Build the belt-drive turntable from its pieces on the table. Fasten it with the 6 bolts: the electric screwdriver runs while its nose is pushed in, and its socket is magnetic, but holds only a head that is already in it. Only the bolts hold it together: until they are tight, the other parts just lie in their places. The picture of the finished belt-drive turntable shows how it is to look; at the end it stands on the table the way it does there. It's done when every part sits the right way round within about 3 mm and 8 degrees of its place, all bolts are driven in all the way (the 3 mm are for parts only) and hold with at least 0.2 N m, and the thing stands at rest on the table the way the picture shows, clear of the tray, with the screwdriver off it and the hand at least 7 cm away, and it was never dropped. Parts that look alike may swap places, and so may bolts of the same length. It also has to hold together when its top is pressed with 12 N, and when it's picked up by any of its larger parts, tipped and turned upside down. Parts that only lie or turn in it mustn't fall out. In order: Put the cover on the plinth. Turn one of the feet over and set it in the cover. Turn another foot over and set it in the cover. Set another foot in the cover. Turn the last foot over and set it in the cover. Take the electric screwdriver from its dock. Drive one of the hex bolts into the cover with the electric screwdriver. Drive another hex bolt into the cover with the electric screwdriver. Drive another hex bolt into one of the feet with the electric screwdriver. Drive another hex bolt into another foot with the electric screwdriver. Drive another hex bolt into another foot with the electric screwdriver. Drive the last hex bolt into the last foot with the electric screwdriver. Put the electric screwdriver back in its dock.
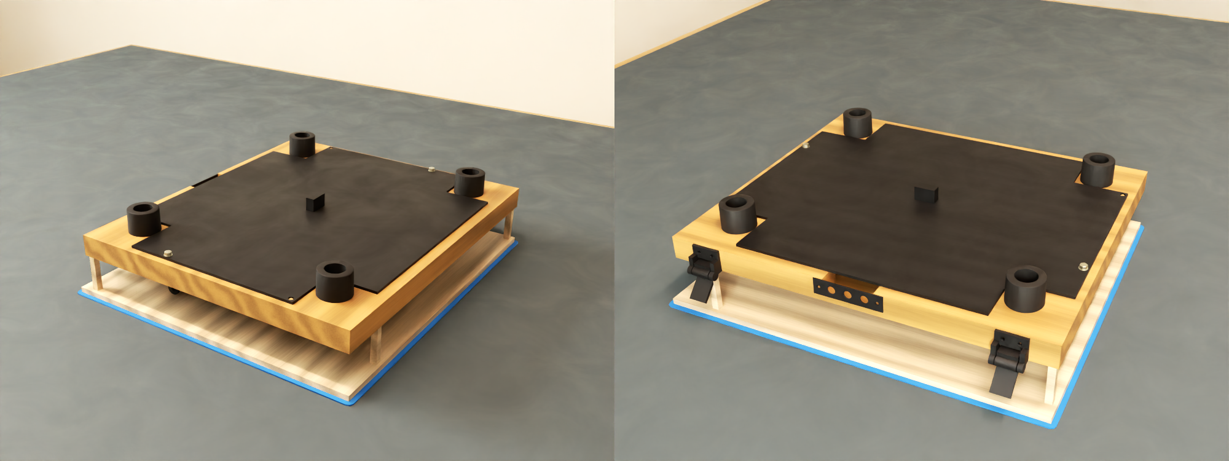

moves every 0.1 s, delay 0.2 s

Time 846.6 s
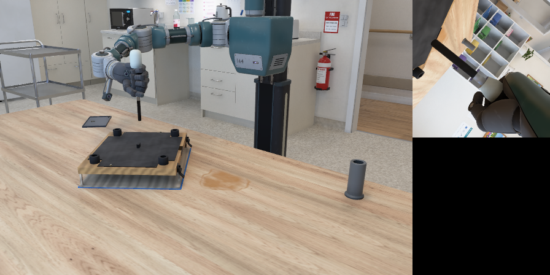C519 R451559530516510402597514518000t535564603i520538567m506537567r491533563l478532559e439532650

Rl500508489
hold
hold
hold
Rm500508494
hold
hold
hold
Rr498509492
hold
hold
hold
Rr499509492
hold
hold
hold
hold
hold
hold
hold
Rr500509492
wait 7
Rr499509493
R501499501500500500500
R499500505497500500500
R496500510493500500500
R493501514488500499500l500508489
R491501516485500499500m500508493
R490502518483500499500r498509492
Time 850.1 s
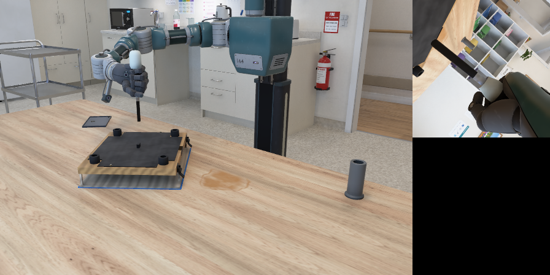C519 R449559534516499401597515516000t535564603i520538567m506537567r491533563l478532559e438537654

R489501520482499499500
R488501521482499500500
R488501520482500500500
R488502521482500500500
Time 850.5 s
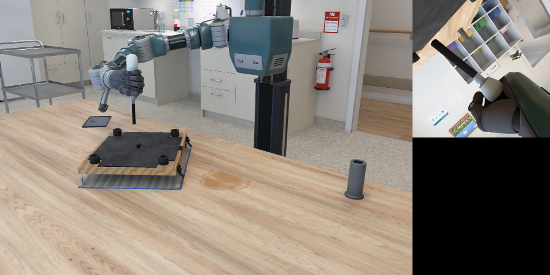C519 R444559541517476404598518513000t535564603i520538567m506537567r490533563l478532559e439547660

R487503524482499501500
R485501526482499502500r499509492
R484501527483499502500e504512500
R482501530483499503500
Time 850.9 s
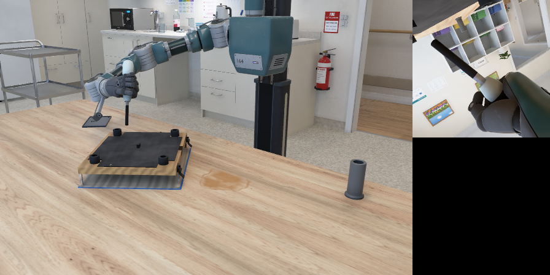C519 R437559553518448416597523507000t535564603i520538567m506537567r490533563l478532559e440555664

R479501534484500505500m499508494
R476503538489501506500
R475506540494502506500r500509493
R476511541500504506500e497497519
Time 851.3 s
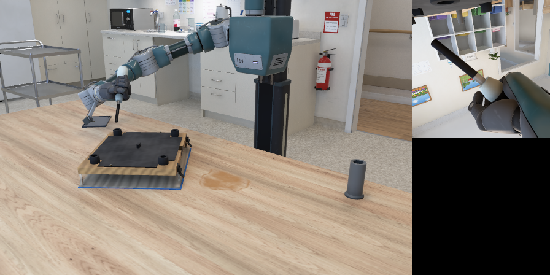C519 R428560569522433430595531501000t535564603i520538567m505537567r490533563l478532559e441559666

R477516540505505507500
R479517538511507507500
R480515535514509506500
R483512531516509505500
